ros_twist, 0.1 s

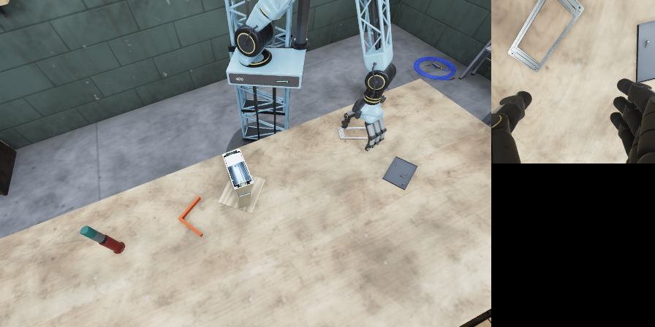R 328 509 123, 9 1 -100, 70 72 7, 130, tips 0 -77 176, 30 75 178, 0 76 178, -30 76 178. Base. Camera 1110 251 970, -53 -20 -82, -21 97 -10

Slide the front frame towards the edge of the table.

twist: {linear: {x: -0.155, y: 0.088, z: -0.099}, angular: {x: 0.10, y: 0.05, z: 0.24}}
gripper: {position: 0.130}
thumb: {thumb_x: 0.000, thumb_y: 0.000, thumb_z: 0.000}
index: {index_x: 0.000, index_y: 0.000, index_z: 0.000}
middle: {middle_x: 0.000, middle_y: 0.000, middle_z: 0.000}
ring: {ring_x: 0.000, ring_y: 0.000, ring_z: 0.000}
cmd_vel: {linear: {x: 0.000, y: 0.000}, angular: {z: 0.00}}
